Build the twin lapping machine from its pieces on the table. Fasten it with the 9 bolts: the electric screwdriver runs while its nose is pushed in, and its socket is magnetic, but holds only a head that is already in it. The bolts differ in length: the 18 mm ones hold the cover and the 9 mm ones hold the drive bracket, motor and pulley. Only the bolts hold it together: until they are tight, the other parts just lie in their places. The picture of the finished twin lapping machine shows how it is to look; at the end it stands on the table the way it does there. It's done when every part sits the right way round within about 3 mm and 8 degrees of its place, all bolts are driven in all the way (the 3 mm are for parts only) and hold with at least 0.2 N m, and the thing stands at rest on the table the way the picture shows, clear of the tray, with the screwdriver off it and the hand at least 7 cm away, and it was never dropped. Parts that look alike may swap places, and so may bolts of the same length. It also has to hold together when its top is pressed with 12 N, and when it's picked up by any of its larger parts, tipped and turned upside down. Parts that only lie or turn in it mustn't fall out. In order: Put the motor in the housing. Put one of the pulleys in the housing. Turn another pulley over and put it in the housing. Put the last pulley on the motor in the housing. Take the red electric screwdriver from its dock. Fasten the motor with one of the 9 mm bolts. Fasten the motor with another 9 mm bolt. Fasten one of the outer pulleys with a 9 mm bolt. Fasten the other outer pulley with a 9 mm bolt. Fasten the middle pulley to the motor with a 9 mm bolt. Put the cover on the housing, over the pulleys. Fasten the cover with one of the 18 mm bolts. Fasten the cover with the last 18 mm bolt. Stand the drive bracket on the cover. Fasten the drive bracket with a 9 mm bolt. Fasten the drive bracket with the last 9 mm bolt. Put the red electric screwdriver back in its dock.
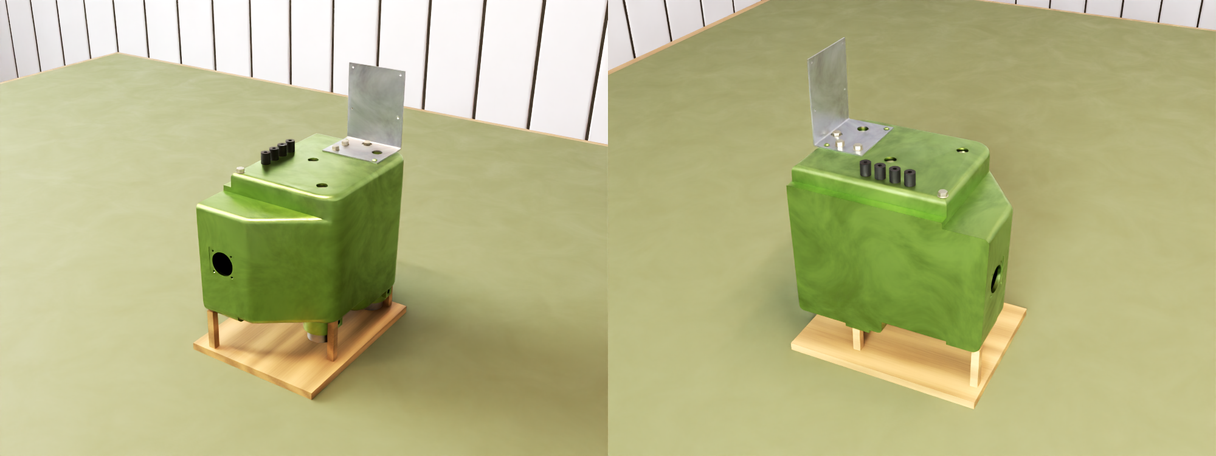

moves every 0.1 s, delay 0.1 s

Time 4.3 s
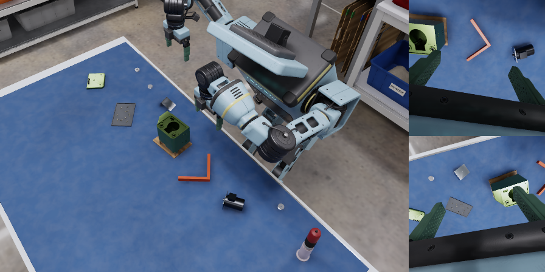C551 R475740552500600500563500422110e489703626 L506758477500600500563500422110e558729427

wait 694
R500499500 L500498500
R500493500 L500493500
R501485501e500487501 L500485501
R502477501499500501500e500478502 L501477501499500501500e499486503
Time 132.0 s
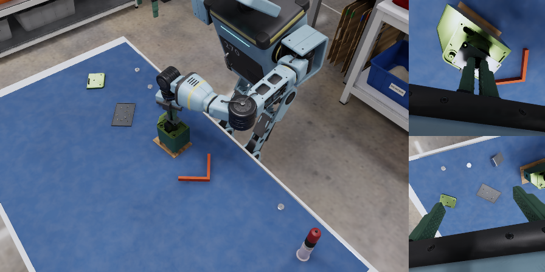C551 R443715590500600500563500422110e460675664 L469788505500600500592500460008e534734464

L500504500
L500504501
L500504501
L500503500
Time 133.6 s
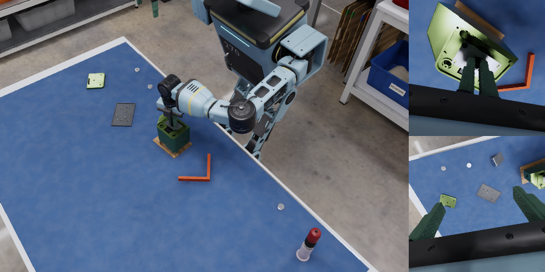C551 R443715590500600500563500422110e460675664 L470798505500600500592500460008e535739464

L500503501
L500503501
L500503501
L500503501
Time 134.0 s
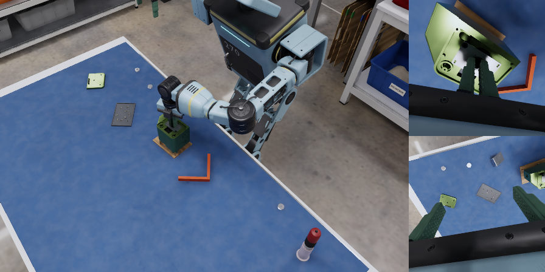C551 R443715590500600500563500422110e460675664 L470800505500600500592500460008e535740464

L500498500
hold
hold
hold
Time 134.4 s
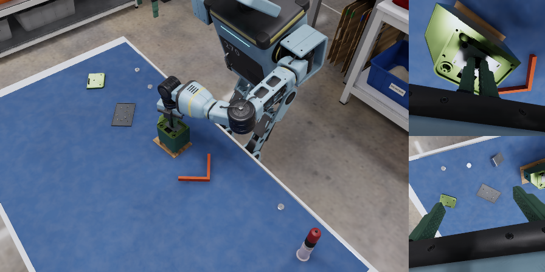C551 R443715590500600500563500422110e460675664 L470800506500600500592500460008e535740465

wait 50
L501498500500501500500
hold
L500498499500501500500
hold
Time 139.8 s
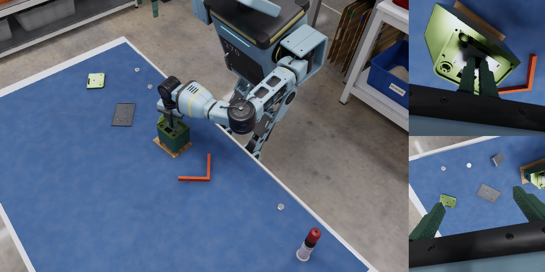C551 R443715590500600500563500422110e460675664 L470800505501600500591500459008e535740464

hold
hold
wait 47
L501500500500500500516
hold
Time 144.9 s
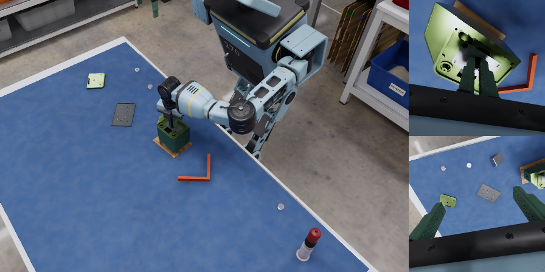C551 R443715590500600500563500422110e460675664 L470800505501600500591500459010e535740464

hold
L500501500
hold
hold
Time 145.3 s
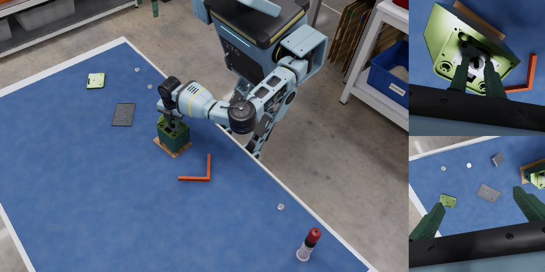C551 R443715590500600500563500422110e460675664 L470800505501600500591500459024e535740464

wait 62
L500499500
L500496500
L501492499
L506488495500499500500
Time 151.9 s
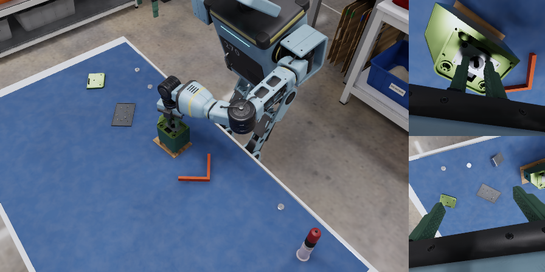C551 R443715590500600500563500422110e460675664 L470799505501600500591500459024e535740464

L514486490500498500505
L524489483500497500500
L532494477500495500500
L538499473500494500500
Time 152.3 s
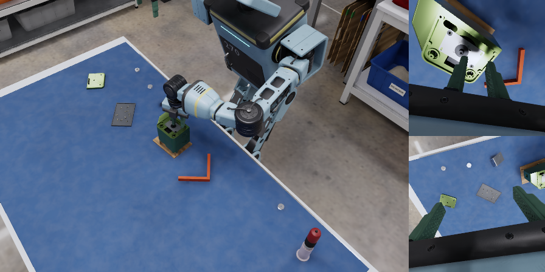C551 R443715590500600500563500422110e460675664 L477794500500600500593500462029e540737459

L541501471500494500500
L542501471500494499500
L541500471501494499504
L540500470501494500500
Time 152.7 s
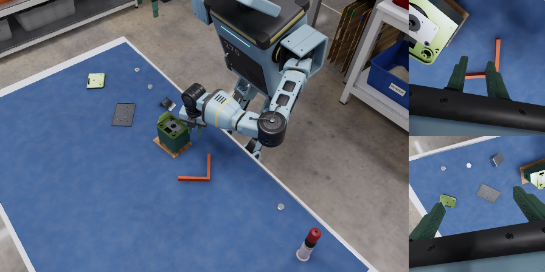C551 R443715590500600500563500422110e460675664 L495794488500600500596500471029e558737448

L540500469500494500505
L540500470500494499500
L540500470500494499500
L540501470500493500500
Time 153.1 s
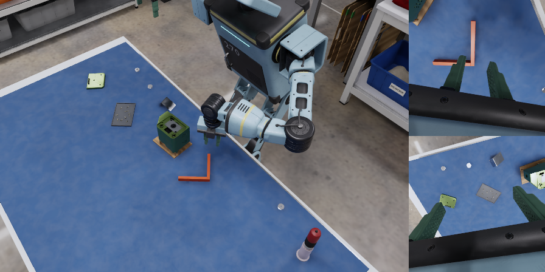C551 R443715590500600500563500422110e460675664 L512794475500600501598500480035e579736442

L541501470500494500504e551491498
L541500470500494499500
L540499471500494499500
L540500471499494500500
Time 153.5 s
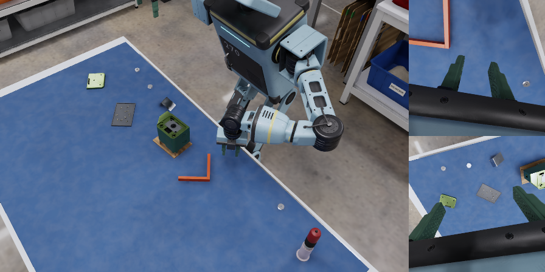C551 R443715590500600500563500422110e460675664 L530794462500600501599500489039e602733441

L540503471499494500504
L538508471500494500500
L535513472500494500500
L535519474500495500500
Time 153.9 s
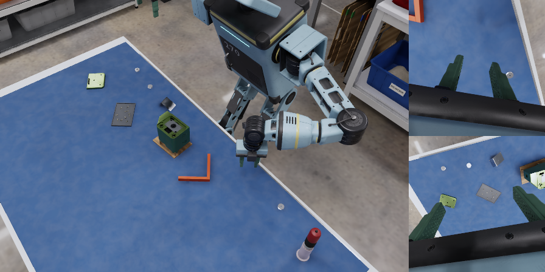C551 R443715590500600500563500422110e460675664 L547796450500600500600500498043e621730446

L535524476500495499500
L535528476500495500500
L534530475499495500504
L535530475499495500500
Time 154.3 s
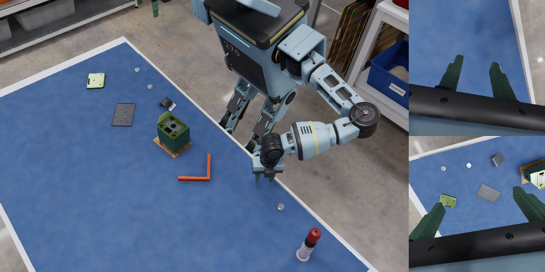C551 R443715590500600500563500422110e460675664 L562807439500600500600500505045e633729452

L534529477500495500497
L532526479500495500500
L527522482500496500500
L519516487500497500500
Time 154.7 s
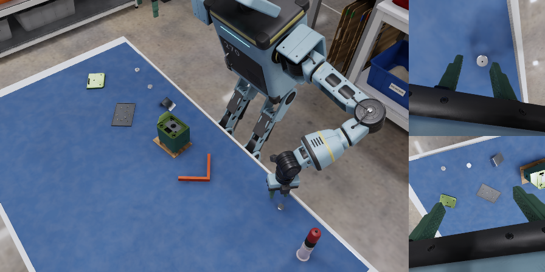C551 R443715590500600500563500422110e460675664 L576819430500600500599500513044e639728455

L511509492
L504503496499499500500
hold
hold
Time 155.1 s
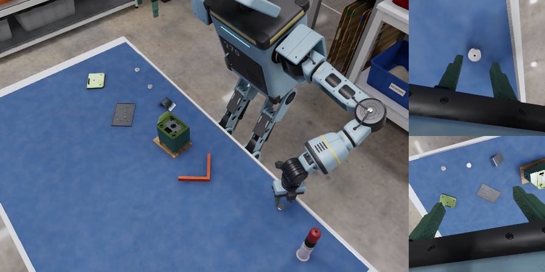C551 R443715590500600500563500422110e460675664 L580822427500600500599500515044e640728456

L500500500
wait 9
L499502499
L499507499
L499513499500500500503
L499518499
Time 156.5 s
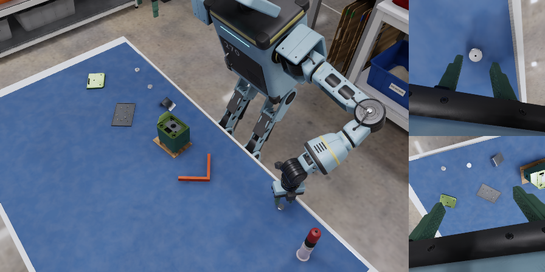C551 R443715590500600500563500422110e460675664 L580824426500600500599500515044e639728455

L499518500500500500486
L499514500
L498509500
L500505500
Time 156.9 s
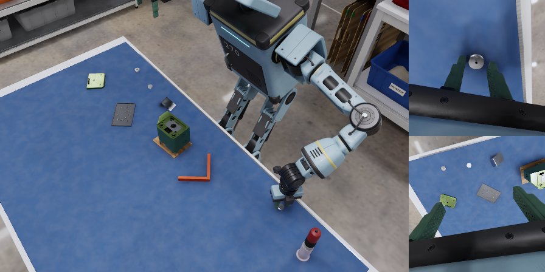C551 R443715590500600500563500422110e460675664 L579831426500600500599500515033e636731454

L500503500
L500502500
L500502500
hold
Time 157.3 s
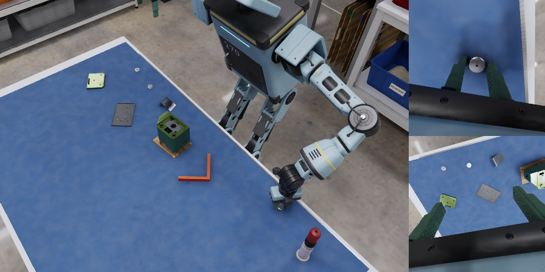C551 R443715590500600500563500422110e460675664 L579832426500600500599500515033e636732453

hold
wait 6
L500500500500500500467
hold
hold
